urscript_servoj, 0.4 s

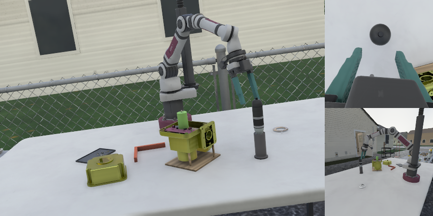R joints -27 40 68 -17 62 -17, 507 262 970, 28 14 -95, 46 -89 0, 55. Camera 1689 -28 1258, -97 -2 -23, 2 99 -14
servoj([-0.4784, 0.7054, 1.1788, -0.2937, 1.0870, -0.2941])
rq_move(80)

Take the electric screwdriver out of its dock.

servoj([-0.4780, 0.7891, 1.1259, -0.2825, 1.0502, -0.2829])
